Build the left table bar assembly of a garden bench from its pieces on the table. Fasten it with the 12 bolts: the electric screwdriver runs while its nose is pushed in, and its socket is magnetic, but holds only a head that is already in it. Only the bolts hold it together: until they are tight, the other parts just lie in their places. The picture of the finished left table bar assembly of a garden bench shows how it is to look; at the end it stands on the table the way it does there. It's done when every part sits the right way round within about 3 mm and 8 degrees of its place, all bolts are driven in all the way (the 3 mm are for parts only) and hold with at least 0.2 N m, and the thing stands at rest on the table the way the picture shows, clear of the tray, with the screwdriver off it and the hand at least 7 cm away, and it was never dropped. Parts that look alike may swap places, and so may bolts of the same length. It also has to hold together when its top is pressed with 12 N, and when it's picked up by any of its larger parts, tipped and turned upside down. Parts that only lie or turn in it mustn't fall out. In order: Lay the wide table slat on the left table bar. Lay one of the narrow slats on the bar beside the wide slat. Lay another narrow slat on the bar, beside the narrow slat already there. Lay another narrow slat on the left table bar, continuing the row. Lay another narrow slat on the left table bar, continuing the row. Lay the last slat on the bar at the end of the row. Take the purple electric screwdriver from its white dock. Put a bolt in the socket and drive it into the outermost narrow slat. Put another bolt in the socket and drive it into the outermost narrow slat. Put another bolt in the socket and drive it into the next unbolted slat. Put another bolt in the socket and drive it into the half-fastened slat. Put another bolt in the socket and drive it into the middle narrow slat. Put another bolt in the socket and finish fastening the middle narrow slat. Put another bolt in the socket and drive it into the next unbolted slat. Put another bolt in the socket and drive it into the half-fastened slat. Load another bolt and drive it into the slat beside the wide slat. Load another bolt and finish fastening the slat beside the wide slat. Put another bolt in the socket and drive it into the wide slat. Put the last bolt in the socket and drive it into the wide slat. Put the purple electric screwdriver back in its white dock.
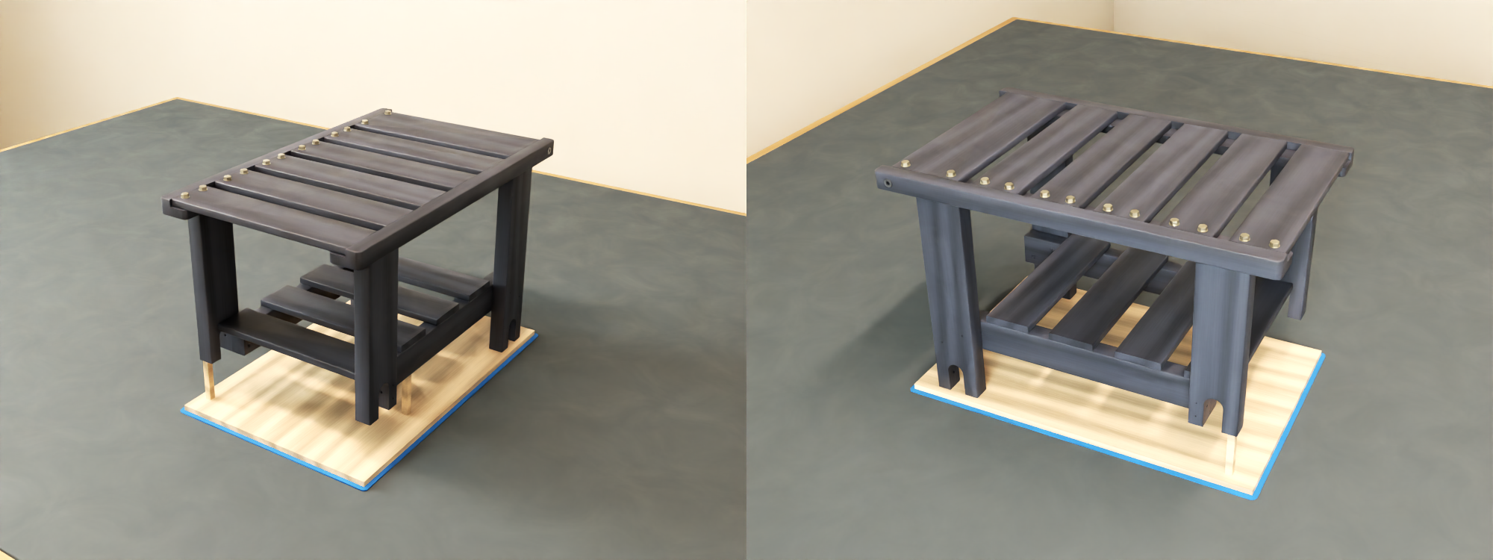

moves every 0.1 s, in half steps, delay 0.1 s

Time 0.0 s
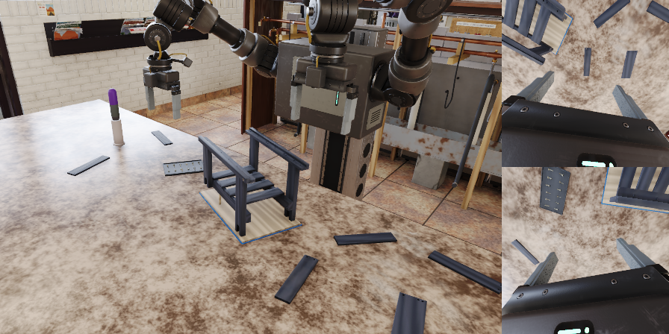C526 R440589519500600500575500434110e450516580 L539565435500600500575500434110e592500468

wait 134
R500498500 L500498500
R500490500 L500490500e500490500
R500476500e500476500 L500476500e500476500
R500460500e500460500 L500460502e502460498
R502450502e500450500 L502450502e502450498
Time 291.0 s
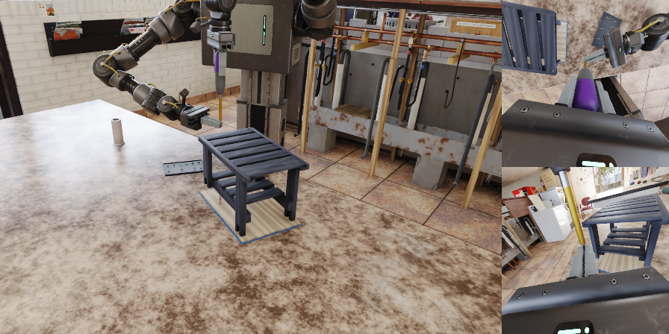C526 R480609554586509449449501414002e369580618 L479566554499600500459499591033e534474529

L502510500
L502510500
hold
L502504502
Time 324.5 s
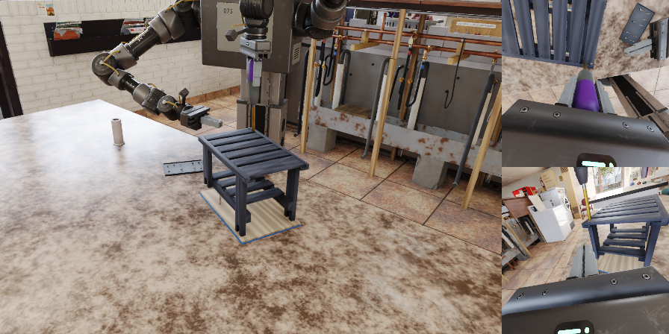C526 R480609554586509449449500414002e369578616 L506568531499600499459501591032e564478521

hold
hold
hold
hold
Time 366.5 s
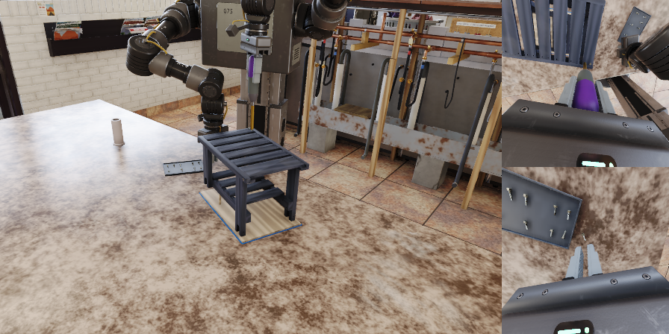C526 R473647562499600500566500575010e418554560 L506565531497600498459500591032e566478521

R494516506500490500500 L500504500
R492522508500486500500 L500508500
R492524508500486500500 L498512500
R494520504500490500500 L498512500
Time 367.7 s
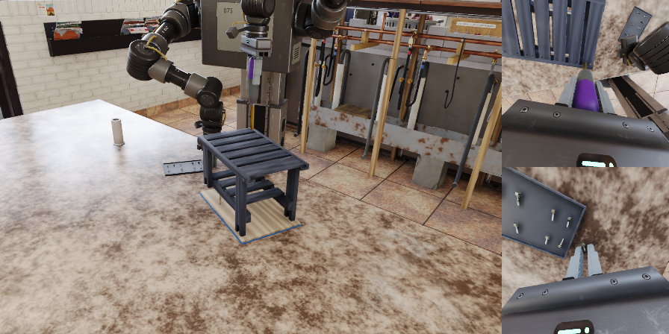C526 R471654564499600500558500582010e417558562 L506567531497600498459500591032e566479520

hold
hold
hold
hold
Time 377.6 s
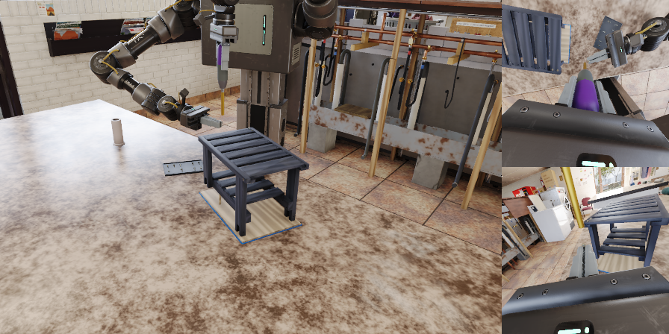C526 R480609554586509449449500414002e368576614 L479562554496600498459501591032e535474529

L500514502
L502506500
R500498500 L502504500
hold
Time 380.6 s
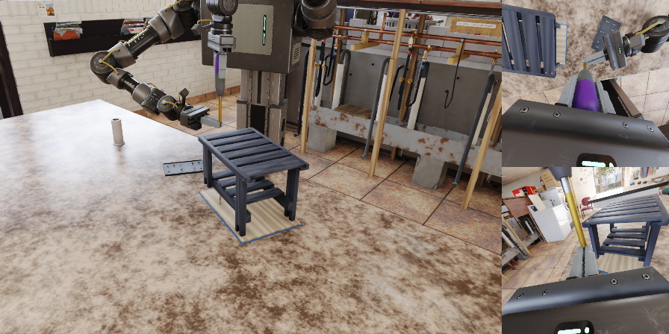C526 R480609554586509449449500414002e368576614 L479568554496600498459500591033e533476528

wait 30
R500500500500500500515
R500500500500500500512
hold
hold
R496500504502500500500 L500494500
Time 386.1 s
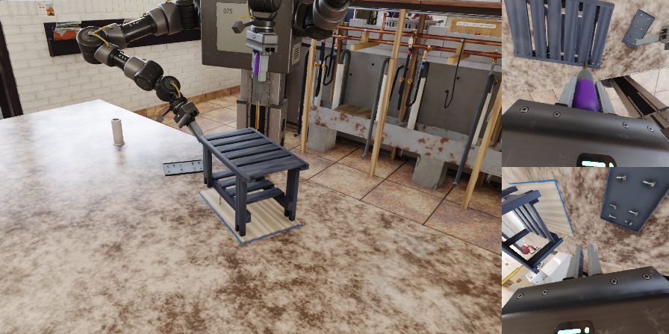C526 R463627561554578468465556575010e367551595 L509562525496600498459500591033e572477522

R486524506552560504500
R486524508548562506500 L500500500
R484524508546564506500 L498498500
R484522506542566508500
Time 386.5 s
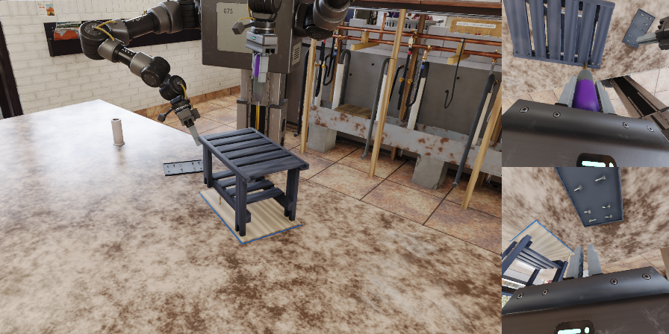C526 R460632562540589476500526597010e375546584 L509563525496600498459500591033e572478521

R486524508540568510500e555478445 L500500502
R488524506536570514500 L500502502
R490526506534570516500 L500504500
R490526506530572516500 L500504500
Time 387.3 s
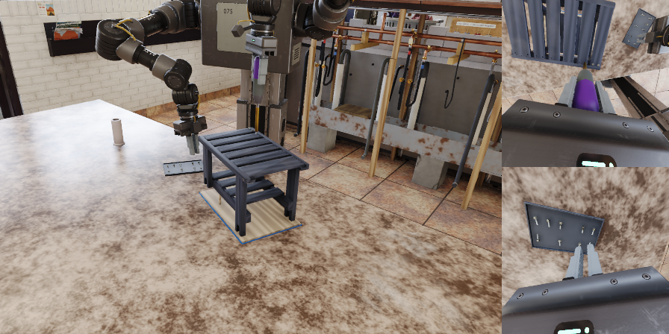C526 R455642564508600495581496559010e396545567 L509565525496600498459500591033e571479521

R496524502510538512500
R498516500504520506500
R498508502500508504500
R498502502500502502500
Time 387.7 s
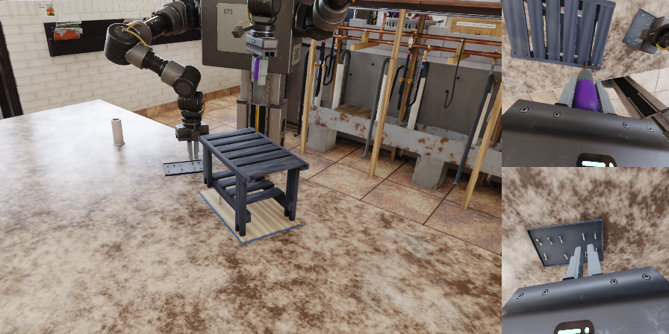C526 R454647564500600500593500538010e401547565 L509565525496600499459500591033e571479521

hold
hold
hold
hold
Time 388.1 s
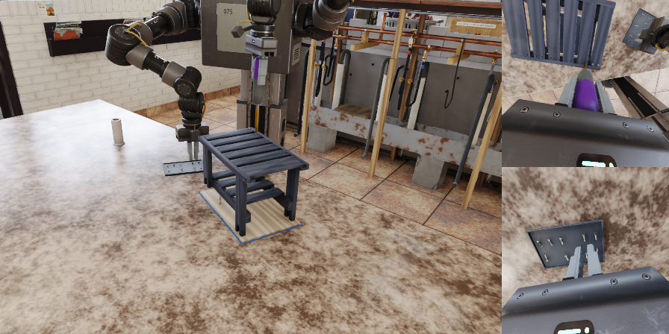C526 R454647564500600500593500537010e401547565 L509565525496600498459500591033e571479521

hold
hold
hold
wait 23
R498506502500502500500 L500500502
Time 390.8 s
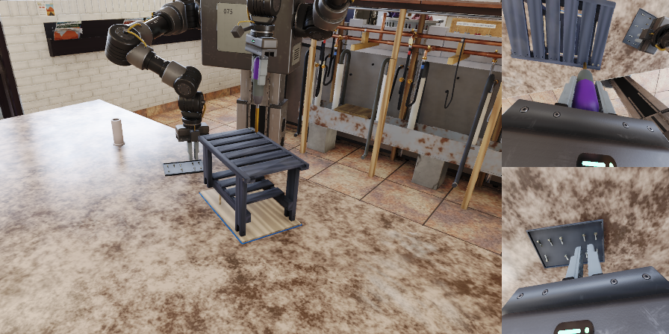C526 R454647564500600500593500537010e401547565 L509565525496600498459500591033e571479521

R498514506500506500500 L500504500
R496522508500508500500 L498508500
R496522508500508500500 L498512500
R496520506 L498514500
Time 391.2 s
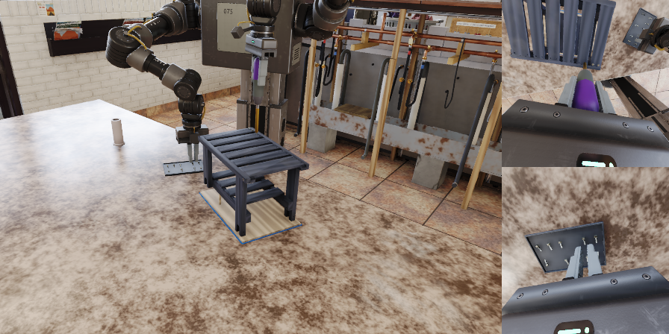C526 R453650566500600500594500533010e401550566 L509566525497600498459500591033e571480520

R498514502
R500510500
R502510498 L500508498
R502508498
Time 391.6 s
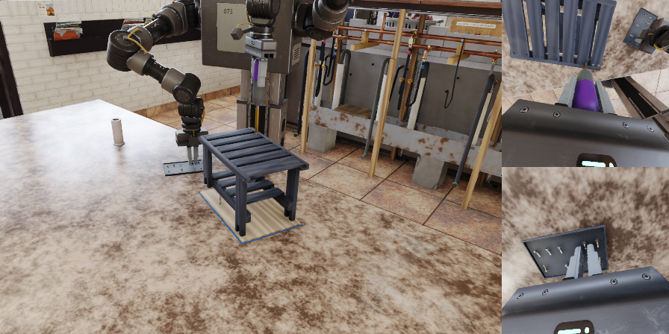C526 R453653566500600501595500533010e401552566 L509566525497600498459500591033e571480520

R500506498
R498504498
R498504498500500500490 L500510500
hold
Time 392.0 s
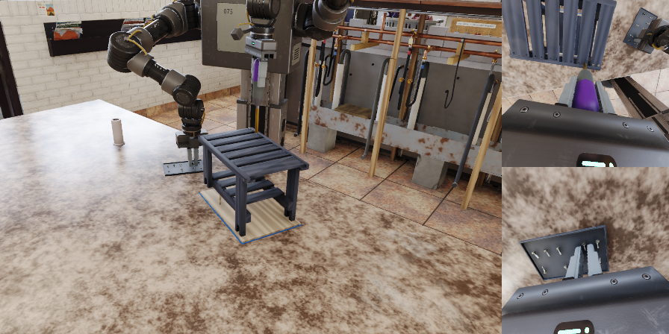C526 R453654566500600500595500532010e401553566 L509567525497600498459500591033e571480520

R500502500
hold
hold
hold
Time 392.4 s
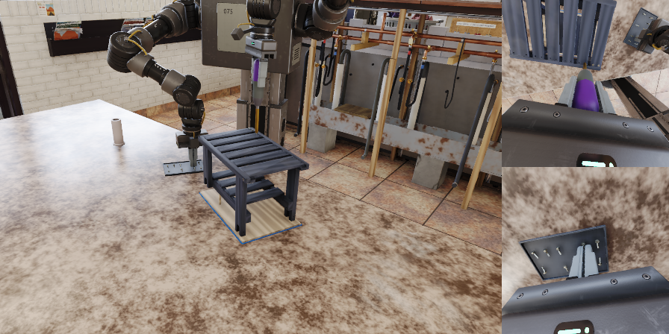C526 R453654566500600500595500533002e401553566 L509567525496600498459500591033e571480520

hold
L500510498
hold
R500496500500498498500
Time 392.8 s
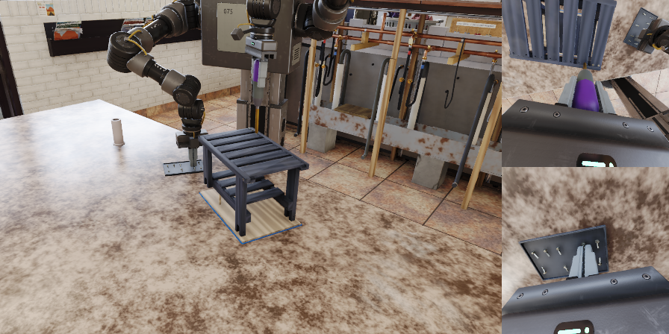C526 R453654566500600500595500533002e401553566 L509567525496600498459500591033e571480520

R500486500498492496500 L498510498
R504474496494474492500
R508466494488454486500e468470510
R510464494484438482500
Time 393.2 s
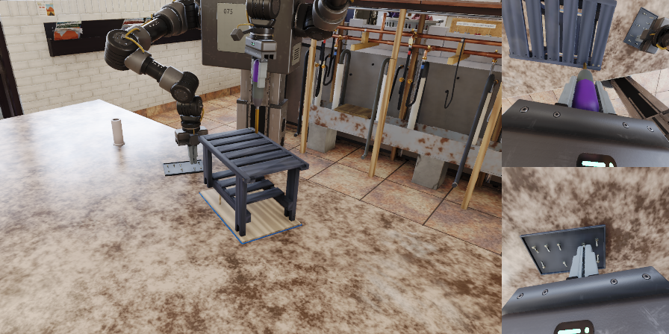C526 R454650565505600497588497547002e397550567 L509567525497600498459500591033e570480520

R512464494480430482500
R512468494476428482500 L498510500
R514470492472428482500
R514470492470430484500e444496541
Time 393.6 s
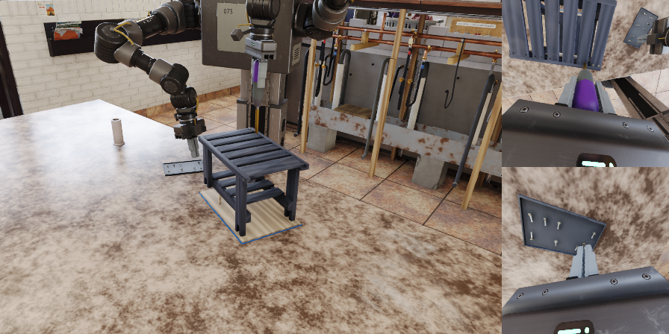C526 R457643564521597487555499583002e386547574 L509567525497600498459501591033e570480520

R514470494466430486500
R514470494462430488500 L500510498
R514472494460432490500 L500512498
R514474492458434492500e454512550
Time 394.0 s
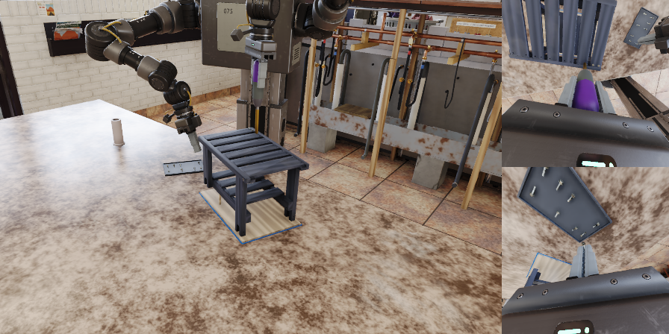C526 R460637563537590478512519597002e376548583 L509567525497600498459500591033e570480520

R512474492456436494500
R512474492452438496500
R514474494450438496500
R516474496446440497500
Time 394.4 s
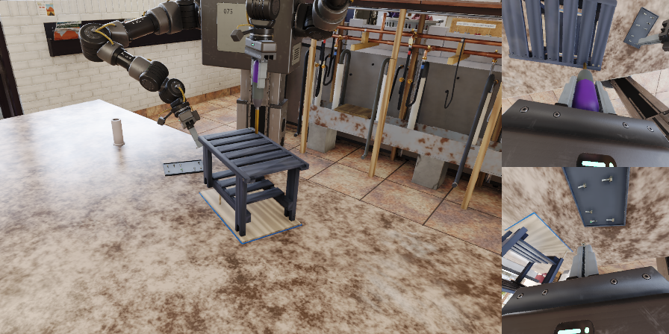C526 R462632562551581470473548583002e369551593 L509567525497600498459500591033e570481520

R514474496444444497500
R512472494442446499500e474522552
R512472492440448501500
R514472494438452503500
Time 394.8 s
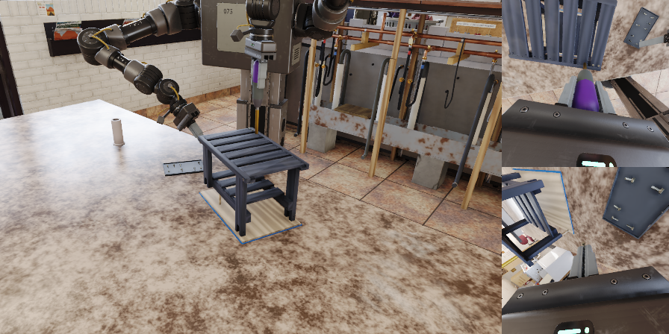C526 R465626561563568463448573544002e364556603 L509568525497600498459501591033e570481520

R516472494436454503500
R516470494432456503500e490522536
R514470492432460505500 L500510500
R516472492430462507500
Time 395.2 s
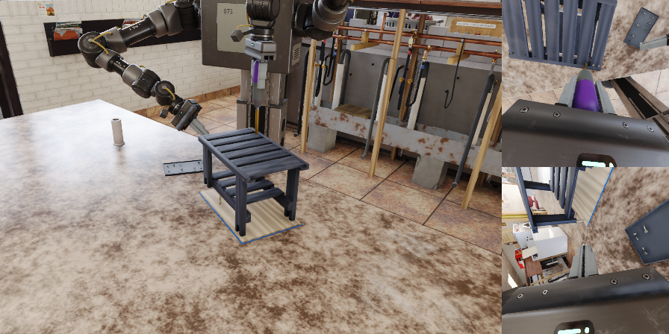C526 R468620560574552456440579492002e362560610 L509568525497600498458501591033e570481520

R518472490428466507500
R518472492426468509500
R518472492428474509500
R520472490426476509500e510524508
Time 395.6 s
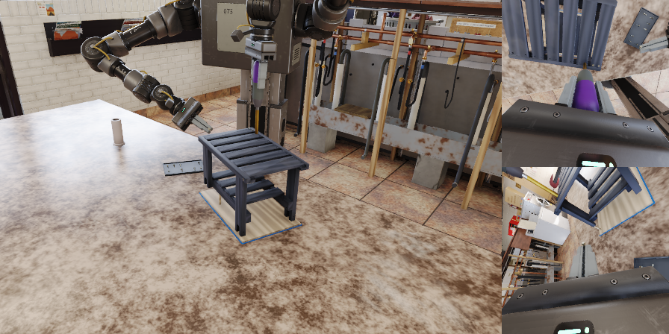C526 R472615558581534452442559444002e362566615 L509568525497600498459500591033e570481520

R524470488424480509500
R526474486426484511500
R528478484428488511500
R528486484440490509500
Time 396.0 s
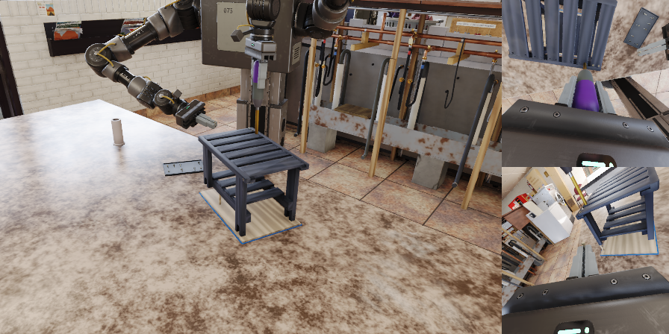C526 R476610556584518449446523419002e364570615 L509568525497600498459500591033e570481519

R522494486460494506500
R516498490480498502500e514512484
hold
hold
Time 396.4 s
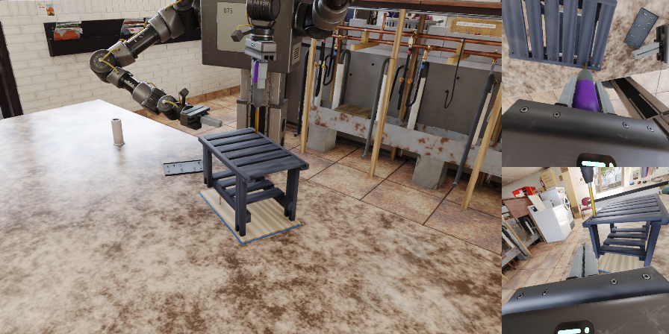C526 R480608554586509449449500414002e368575612 L509568525497600498459500591033e570481519

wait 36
L498508498
L500500498
L500490498
L500480500
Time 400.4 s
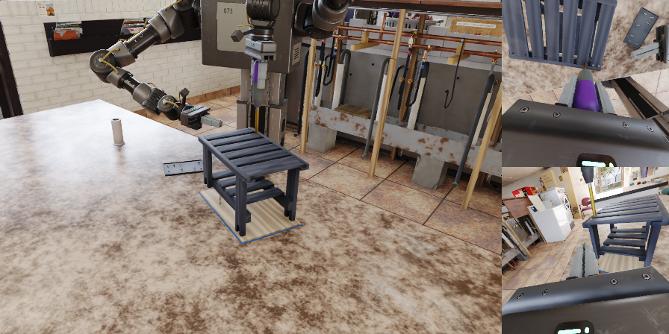C526 R480609554586509449449500414002e368575612 L509567525497600498459500591033e571480520

L498474502
L494466506
L482468520
L460472538e460472516
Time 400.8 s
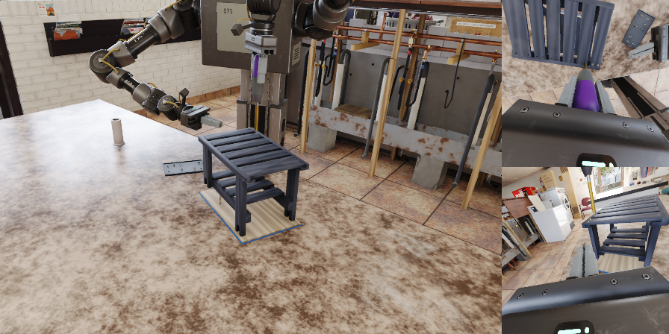C526 R480608554586509449449500414002e368575612 L508562525496600498459500591033e571477522

L439476555
L427486567
L423494575
L423502575
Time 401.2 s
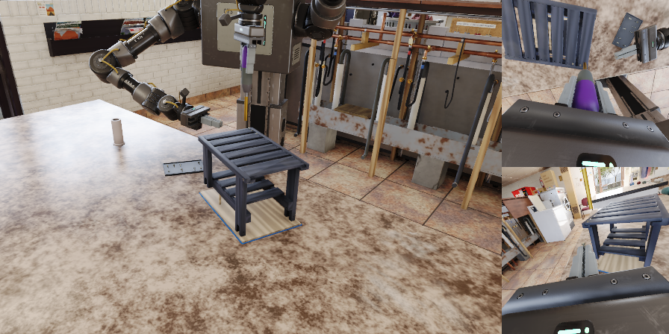C526 R480609554586509449449501414002e368575612 L497559537496600498459500591033e556473525

L423506573e406492523
L429512567
L441518557
L464524536
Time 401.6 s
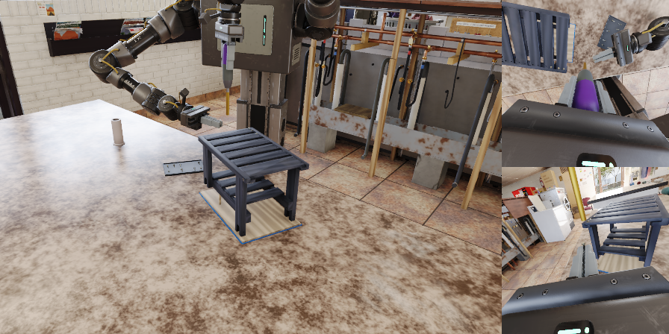C526 R480609554586509449449501414002e368575612 L484560549496600498459500591033e542472528

L484524516
L498516502
L502508500
L502504500
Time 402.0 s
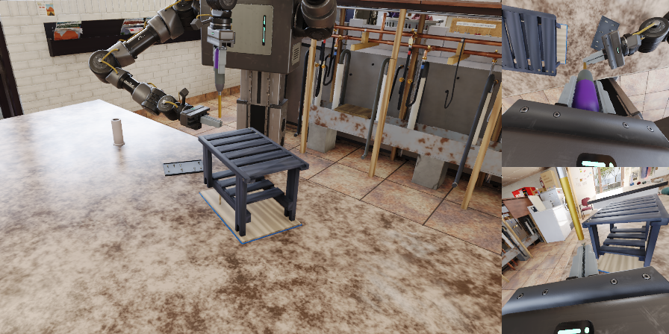C526 R480609554586509449449501414002e368575612 L479565554496600498459500591033e534475529

L500502502
L500502500
L500502500
L502502500
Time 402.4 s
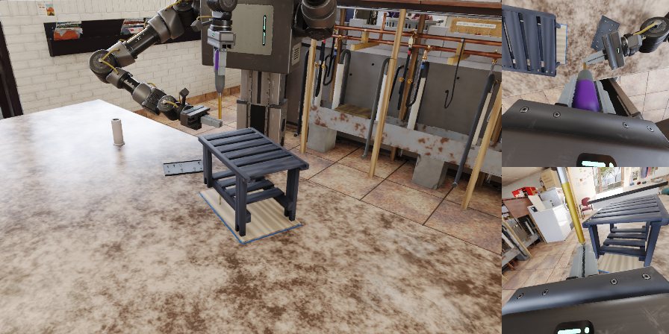C526 R480609554586509449449500414002e368575612 L479566554496600498459500591033e534475529

L502502500
hold
L500502500
L500506500
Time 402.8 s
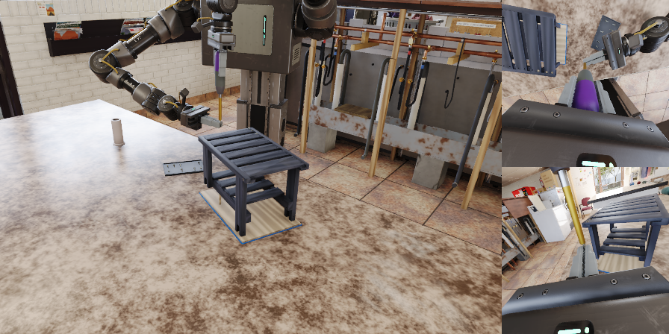C526 R480609554586509449449501414002e368575612 L479566554496600498459500591033e534476528

L500508500
L500510500
L502510500
L502510502
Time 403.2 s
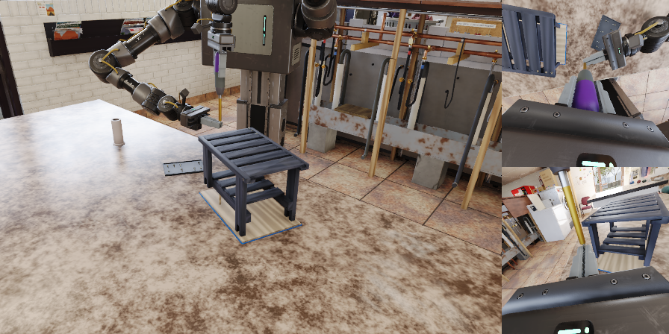C526 R480609554586510449449501414002e368575612 L479568554496600499459500591033e533477528

L502510502
L500510502
L500506500
L500502500
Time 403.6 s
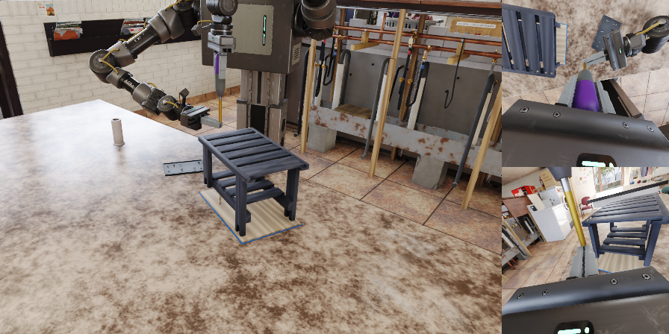C526 R480609554586510449449500414002e368575612 L479569554496600498459500591033e533477528

L500496500
L502494502
L502494502
hold
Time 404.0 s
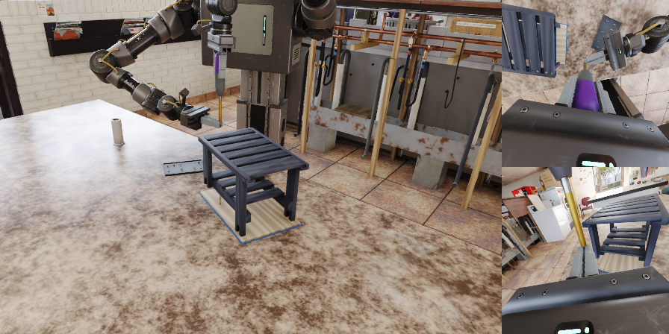C526 R480609554586509449449500414002e368575612 L479568554496600498459500591033e533477528

hold
R500500500
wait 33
R500500500500500500514
R500500500500500500512
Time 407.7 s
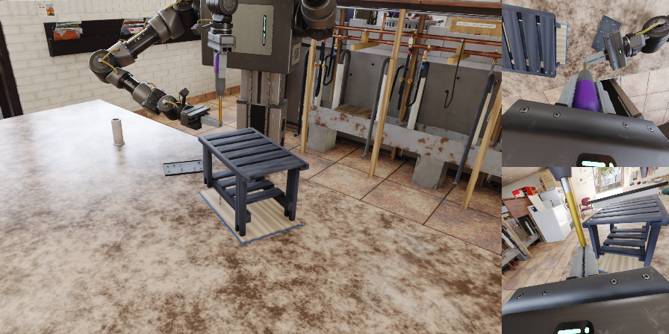C526 R480608554586509449449500414002e368575612 L479568554496600498459500591033e533477528

hold
hold
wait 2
R498500504502500500500 L500494500
R488500508506500500500 L500488500
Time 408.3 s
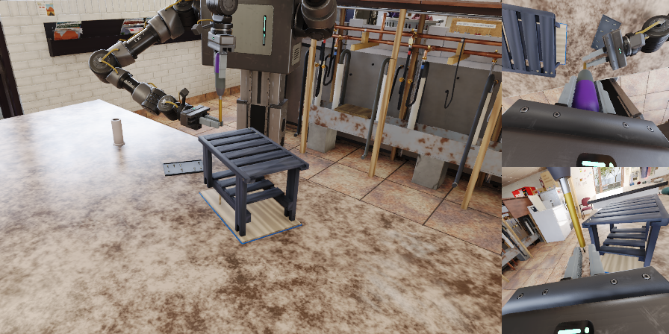C526 R480608554586509449449501414014e368575612 L479568554496600498459500591033e534477528

R478504510520502498500 L500482500
R470510510542506494500 L500474502
R468516506560510491496 L504470498
R470520502570512489500 L510470492e522478508
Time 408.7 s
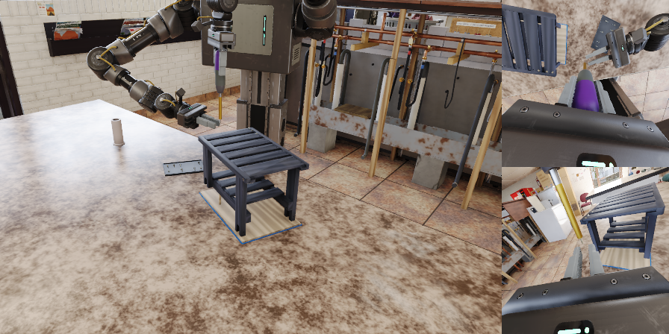C526 R476610555585514449448514416014e365572614 L479565554496600498459500591033e535475529

R472524496574516489500 L526474476
R474524494574520491500e488460486 L546476454
R476524494574524491500 L569480437
R480522494574528493500 L581482425
